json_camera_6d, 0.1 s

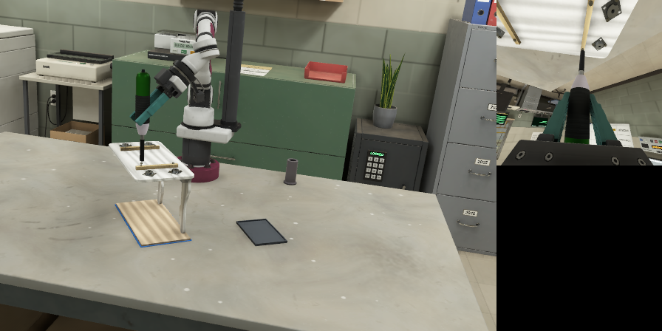R -273 -118 1345, -68 72 -12, 48 31 -82, 35. Camera 669, 9 -94 -32
{"arm": {"position": [-0.273, -0.118, 1.345], "rotation": [0.552, 0.619, 0.558, 0.478, 0.313, -0.821], "gripper": 0.035}}

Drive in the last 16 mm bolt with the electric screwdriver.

{"arm": {"position": [-0.273, -0.115, 1.346], "rotation": [0.552, 0.619, 0.558, 0.478, 0.314, -0.821], "gripper": 0.025}}
